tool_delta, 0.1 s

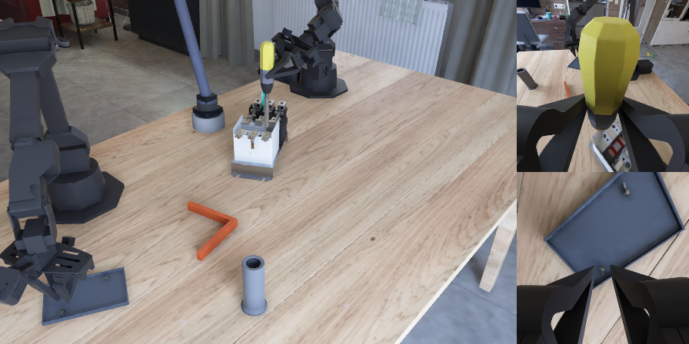R -351 628 576, 0 100 1, 97 0 -26, 18. L 15 391 1029, -75 48 -46, -52 0 85, 30. Camera 664, 0 54 84, 100 1 0

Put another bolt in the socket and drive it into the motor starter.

R500500503500500500500 L500500500500500500489
